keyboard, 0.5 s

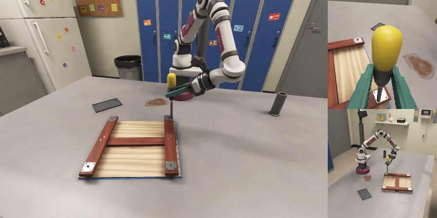R 22 268 561, -78 49 40, 45 -2 89, 29. Camera 434, -1 52 85, 100 2 0

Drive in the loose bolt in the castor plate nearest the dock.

> d1 w1 x29
